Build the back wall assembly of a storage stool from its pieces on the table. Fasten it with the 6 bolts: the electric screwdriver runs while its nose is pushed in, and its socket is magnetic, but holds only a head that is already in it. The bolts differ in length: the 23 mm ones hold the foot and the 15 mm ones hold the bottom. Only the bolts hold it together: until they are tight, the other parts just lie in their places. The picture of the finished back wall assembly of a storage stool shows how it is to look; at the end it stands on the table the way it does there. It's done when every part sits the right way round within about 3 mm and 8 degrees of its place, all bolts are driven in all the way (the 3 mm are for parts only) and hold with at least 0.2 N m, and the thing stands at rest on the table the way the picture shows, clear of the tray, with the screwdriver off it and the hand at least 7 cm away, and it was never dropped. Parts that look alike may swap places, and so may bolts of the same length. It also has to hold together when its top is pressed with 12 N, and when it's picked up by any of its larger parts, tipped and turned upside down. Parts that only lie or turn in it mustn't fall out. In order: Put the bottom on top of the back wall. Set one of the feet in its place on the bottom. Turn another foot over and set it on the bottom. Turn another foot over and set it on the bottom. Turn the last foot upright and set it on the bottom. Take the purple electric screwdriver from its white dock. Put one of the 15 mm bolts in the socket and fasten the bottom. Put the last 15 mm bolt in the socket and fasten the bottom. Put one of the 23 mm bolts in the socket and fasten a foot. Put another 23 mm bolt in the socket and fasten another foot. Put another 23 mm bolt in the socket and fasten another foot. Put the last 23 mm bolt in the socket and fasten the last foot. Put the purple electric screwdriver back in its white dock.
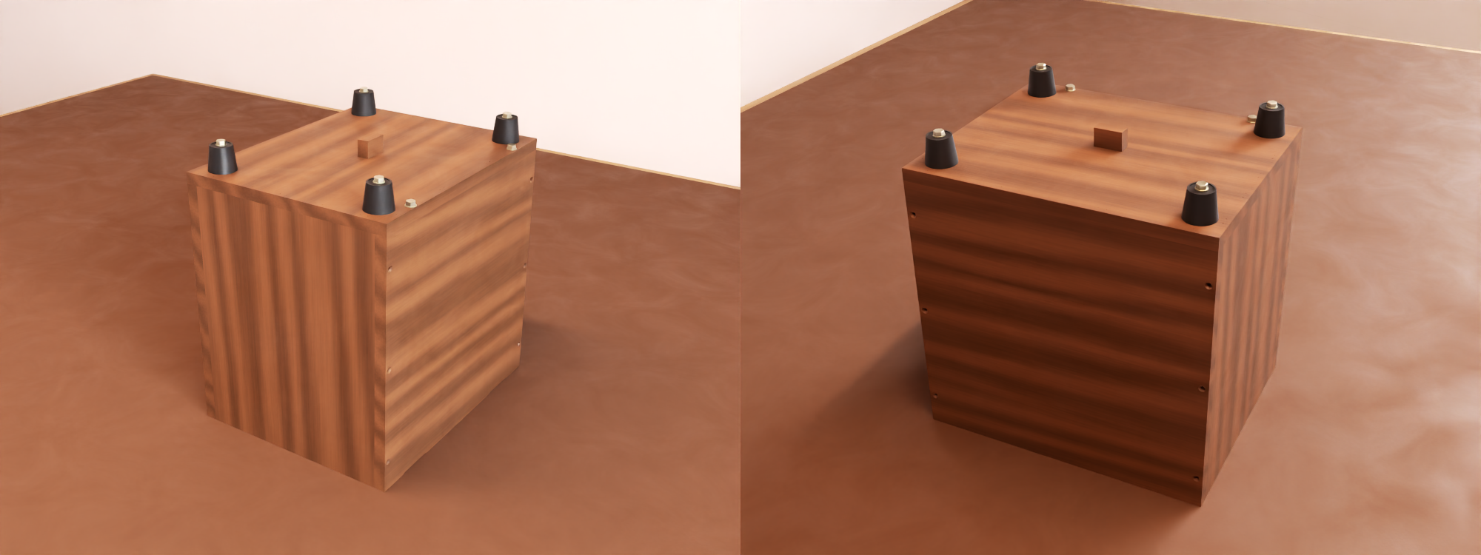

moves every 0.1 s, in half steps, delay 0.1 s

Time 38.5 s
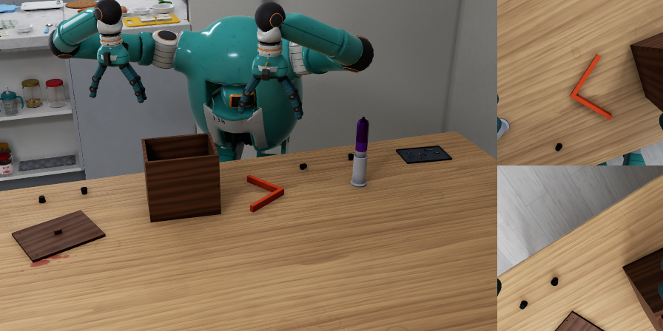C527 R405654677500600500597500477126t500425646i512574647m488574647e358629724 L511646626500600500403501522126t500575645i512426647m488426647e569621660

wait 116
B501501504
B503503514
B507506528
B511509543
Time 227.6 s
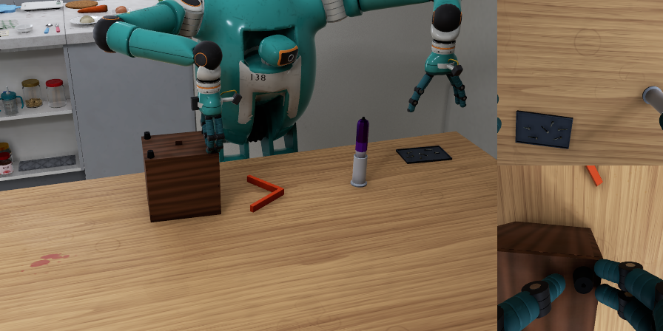C527 R473668623500600500534500406023t500479645i512520647m488520647e409606660 L625655658501600500404501474126t500575645i512426647m488426647e638591731

R500470500
R500468500
R500478500
hold
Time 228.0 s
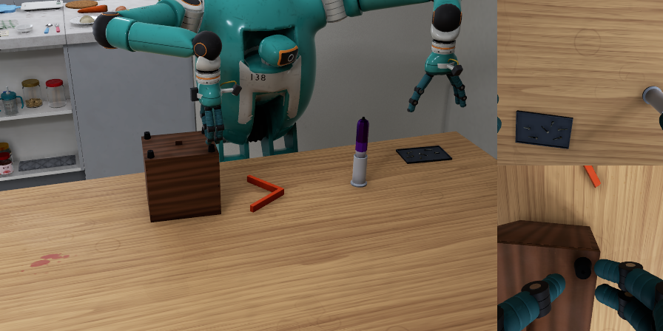C527 R473662623500600500534500406023t500479645i512520647m488520647e409603660 L625655658501600500404501474126t500575645i512426647m488426647e638591731

hold
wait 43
R504498501t500498500i500502500m500502500
R508494501e504490499
R517488506t500496500i500504500m500504500
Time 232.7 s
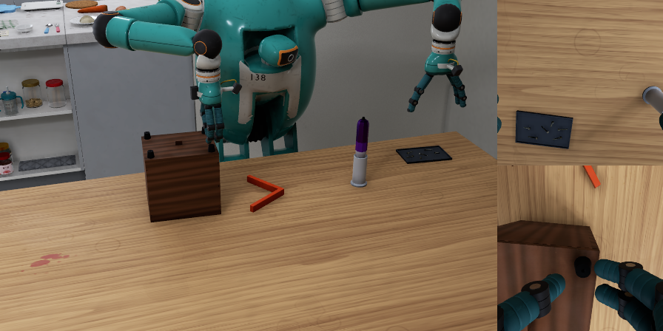C527 R473661623500600500534500406024t500479645i512520647m488520647e409603660 L625655658501600500404501474126t500575645i512426647m488426647e638591731

R535482513500502500500
R556478520t500496500i500505500m500505500
R575478527t500497500
R588480532500502500500t500496500i500505500m500504500
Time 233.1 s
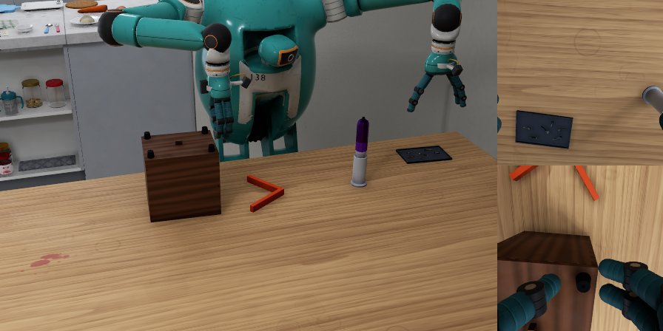C527 R481657626500600500534500406032t500475646i512524647m488524647e414601658 L625655658501600500404501474126t500575645i512426647m488426647e638591731

R594484535i500503500m500503500
R600488538t500496500i500504500m500504500
R602494538500502498500
R602496538t500494500i500506500m500506500
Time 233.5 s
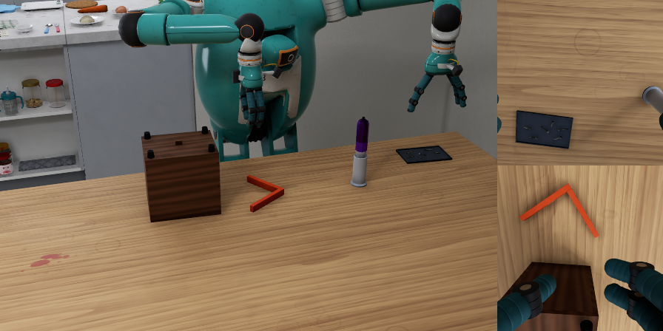C527 R504654634500600500533500405041t500470646i512529647m488529647e434600651 L625655658501600500404501474126t500575645i512426647m488426647e637591731

R600496536500502500500e590492488
R598496536
R596498536
R596500536
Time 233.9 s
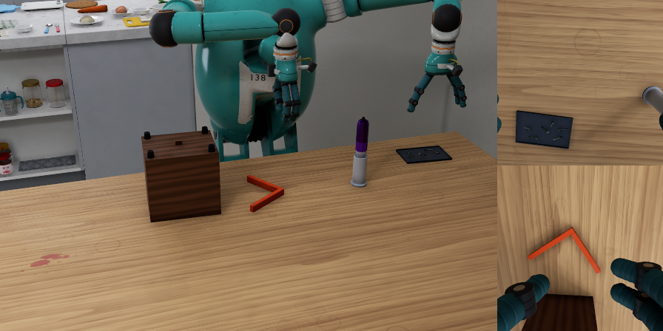C527 R524653641500600500531500405050t500466646i512533647m488533647e450599649 L625655658501600500404501474126t500575645i512426647m488426647e638591731

R598502538500502498500
R599504540
R597508540498502500500
R597512540498502500500
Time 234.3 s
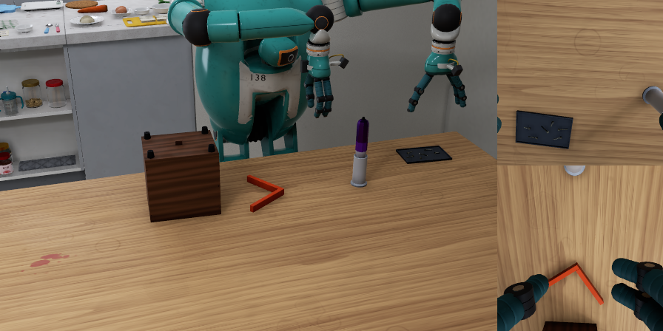C527 R545653649500600501530501405051t500465646i512534647m488534647e471600651 L625655658501600500404501474126t500575645i512426647m488426647e638591731

R598518538
R592524535
R580534531
R565544525498502498500
